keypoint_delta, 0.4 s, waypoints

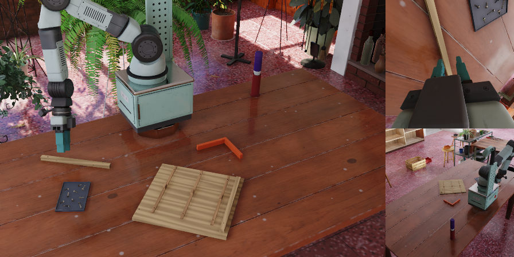R -465 1010 1441, 3 90 -43, -19 -42 -89, 32. Camera 1068, 1 54 84, 100 -2 0

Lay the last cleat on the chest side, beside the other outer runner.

R477521543469490468475476475
